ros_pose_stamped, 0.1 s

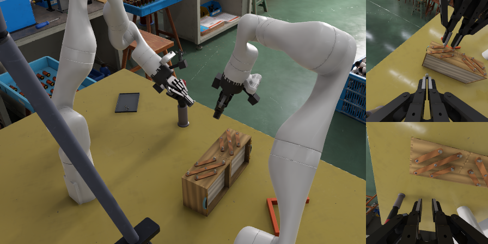R 462 82 230, -11 31 -95, -94 -34 0, 20. L 465 227 209, 20 -73 -65, -87 -44 23, 3. Camera -348 -544 945, 57 56 -60, 68 -73 -4
right_pose: {position: {x: 0.4623, y: 0.0821, z: 0.2305}, orientation: {x: -0.808, y: 0.565, z: 0.135, w: 0.096}}
right_gripper: {position: 0.0201}
left_pose: {position: {x: 0.4646, y: 0.2272, z: 0.2090}, orientation: {x: 0.796, y: -0.437, z: 0.289, w: 0.302}}
left_gripper: {position: 0.0026}

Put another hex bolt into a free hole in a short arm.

right_pose: {position: {x: 0.4623, y: 0.0820, z: 0.2305}, orientation: {x: -0.808, y: 0.565, z: 0.135, w: 0.096}}
left_pose: {position: {x: 0.4599, y: 0.1878, z: 0.2012}, orientation: {x: 0.763, y: -0.454, z: 0.344, w: 0.307}}
left_gripper: {position: 0.0036}
